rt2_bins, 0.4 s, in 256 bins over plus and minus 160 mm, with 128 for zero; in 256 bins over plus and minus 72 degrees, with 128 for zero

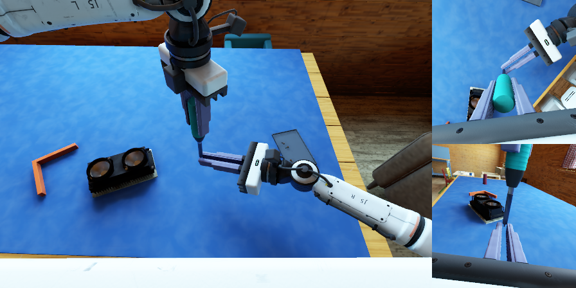R 436 31 92, 33 91 -27, 94 -34 0, 10. L 439 41 241, 0 1 -100, -76 -64 0, 33. Base. Head 0 56. Camera 141 0 603, 56 0 -83, 0 -100 0

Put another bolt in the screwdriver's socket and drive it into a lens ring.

0 123 115 132 128 128 128 235 128 129 141 128 128 128 254 128 128 128 128 128
